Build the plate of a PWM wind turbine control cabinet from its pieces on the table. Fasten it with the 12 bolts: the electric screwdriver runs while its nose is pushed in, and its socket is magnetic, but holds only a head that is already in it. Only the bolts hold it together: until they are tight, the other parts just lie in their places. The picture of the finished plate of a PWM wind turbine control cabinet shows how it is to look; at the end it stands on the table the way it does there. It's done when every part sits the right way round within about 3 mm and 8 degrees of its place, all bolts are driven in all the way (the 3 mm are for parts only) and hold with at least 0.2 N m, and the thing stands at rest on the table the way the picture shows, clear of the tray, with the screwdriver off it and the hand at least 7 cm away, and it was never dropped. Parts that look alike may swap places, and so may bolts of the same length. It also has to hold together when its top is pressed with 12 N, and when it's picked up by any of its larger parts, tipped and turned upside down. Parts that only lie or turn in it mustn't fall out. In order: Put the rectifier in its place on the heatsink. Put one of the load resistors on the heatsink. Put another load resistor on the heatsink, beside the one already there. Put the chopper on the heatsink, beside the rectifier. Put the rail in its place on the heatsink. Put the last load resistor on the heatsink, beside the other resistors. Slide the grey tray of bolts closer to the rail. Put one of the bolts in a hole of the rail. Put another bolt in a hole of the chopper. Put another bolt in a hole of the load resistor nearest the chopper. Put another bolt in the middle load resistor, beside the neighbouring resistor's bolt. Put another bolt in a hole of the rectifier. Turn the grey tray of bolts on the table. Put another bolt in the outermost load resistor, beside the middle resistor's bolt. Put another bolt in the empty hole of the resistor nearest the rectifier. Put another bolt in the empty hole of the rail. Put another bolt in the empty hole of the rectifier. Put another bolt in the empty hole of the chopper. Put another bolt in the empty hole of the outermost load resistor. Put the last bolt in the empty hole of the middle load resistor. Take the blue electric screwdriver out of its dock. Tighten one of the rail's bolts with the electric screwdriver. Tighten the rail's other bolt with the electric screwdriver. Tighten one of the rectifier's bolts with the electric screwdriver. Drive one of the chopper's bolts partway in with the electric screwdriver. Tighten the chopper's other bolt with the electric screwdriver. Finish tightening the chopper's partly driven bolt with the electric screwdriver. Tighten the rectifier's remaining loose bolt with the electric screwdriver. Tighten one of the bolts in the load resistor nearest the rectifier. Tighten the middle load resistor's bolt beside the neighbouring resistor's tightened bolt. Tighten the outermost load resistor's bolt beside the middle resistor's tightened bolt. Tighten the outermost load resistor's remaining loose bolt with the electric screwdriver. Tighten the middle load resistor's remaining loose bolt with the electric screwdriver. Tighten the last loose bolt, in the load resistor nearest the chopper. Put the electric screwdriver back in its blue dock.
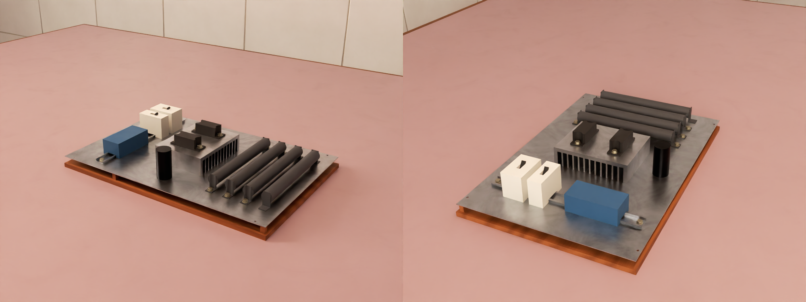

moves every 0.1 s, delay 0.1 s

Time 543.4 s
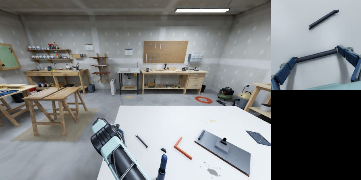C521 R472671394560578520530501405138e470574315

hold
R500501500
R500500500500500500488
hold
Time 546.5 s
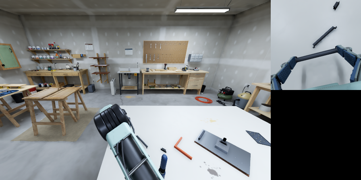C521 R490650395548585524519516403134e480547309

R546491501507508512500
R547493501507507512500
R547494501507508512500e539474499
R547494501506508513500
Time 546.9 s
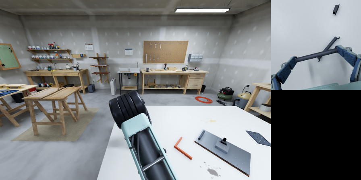C521 R514646396532590530501531405134e498530307

R547496501505508513500
R549496500505508513500
R548497500506508514500
R547498501505508514500
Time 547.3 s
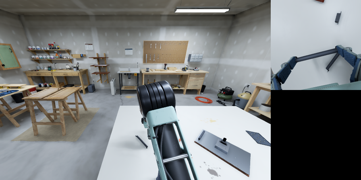C521 R535645397517592535483537409134e518523307

R548499501504509514500
R546499501504508514500
R548500500504508514500
R549501501504508514500
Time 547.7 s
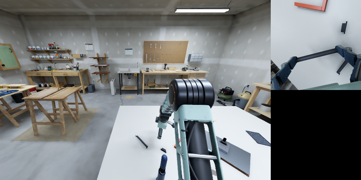C521 R553645397504592538465537414134e536522308

R547503501504508514500
R548504501503508515500
R550504501503508515500
R548505501502508515500
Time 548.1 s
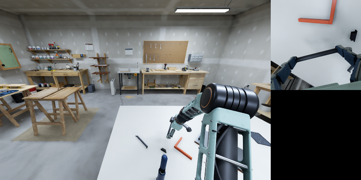C521 R575646398489590542448531421134e561526306

R549506501502509515500e549525493
R548506501502508515500
R547507500501507514500
R545507500501507514500
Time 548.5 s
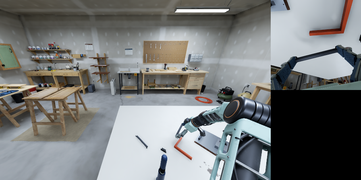C521 R596649399474585546433518428134e582537304

R543508501501507513500
R537507501501506511500
R528505501500505508500
R519503500500504505500
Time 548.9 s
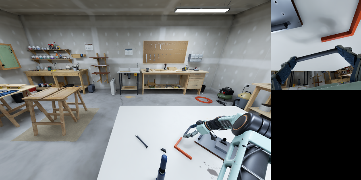C521 R614652399463579549424504435134e596552304

R510502501500502503500
hold
R501500500
hold
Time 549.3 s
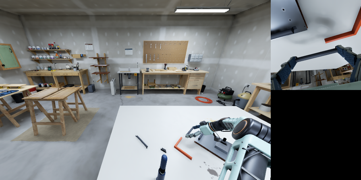C521 R618653400461577550422501437134e599558305

hold
hold
B500497500
B500492500
B500486500
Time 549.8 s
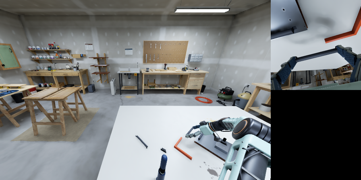C521 R618653400461577550422501437134e599558305

B499479500
B499474500
B499471500
B499468500
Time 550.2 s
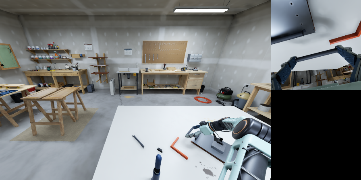C521 R618653400461578550422501437134e599558305

B499466500
B499466500
B499468500
B499471500
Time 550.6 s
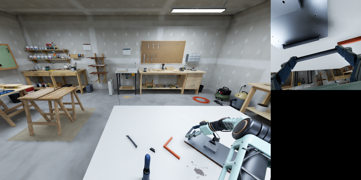C521 R618653400461577550422501437134e600558305

B500475500
B500480500
B500486500
B499492500
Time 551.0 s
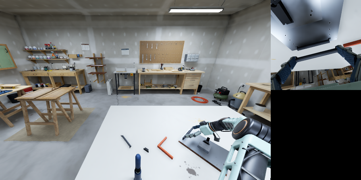C521 R618653400461577550422501437134e599558305

hold
hold
hold
hold
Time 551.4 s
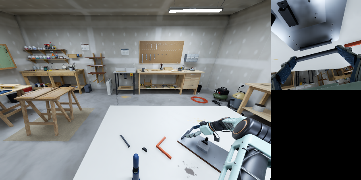C521 R618653400461577550422501437134e599558305

hold
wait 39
R500501500
R500503500
R500506500
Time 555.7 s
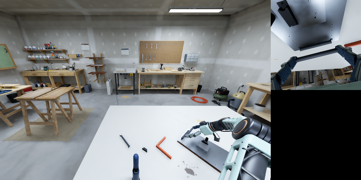C521 R618653400461577550422501437134e599558305

R500509500
R500511500
R499513500
R499514500
